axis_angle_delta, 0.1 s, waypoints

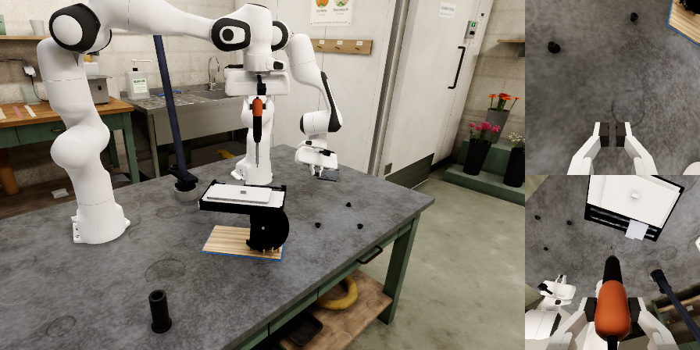R 362 99 446, 0 1 -100, -54 -84 -1, 34. L 326 477 92, 47 -50 -73, -48 -84 26, 7. Camera 1133 -550 649, -69 60 -41, 65 76 2

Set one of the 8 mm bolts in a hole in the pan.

right position: -2.7 -6.8 0.5; rotation: -0.13 -0.02 0.99 3.7; gripper: 2.4
left position: -3.5 5.4 -1.3; rotation: 0.38 0.69 0.62 18.4; gripper: 0.9
